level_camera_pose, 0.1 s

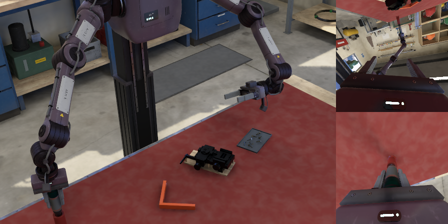R -434 1110 1139, 0 100 0, -96 0 -29, 34. L 217 1050 1646, -89 -3 -46, 44 -36 -82, 87. Base. Camera 1263, -3 56 83, 100 5 0
R391778535500600500404500471034 L554763661411497454544464418087 B500500500

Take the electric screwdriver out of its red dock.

R391769535500600500404500472000 L554763662411496454544464418087
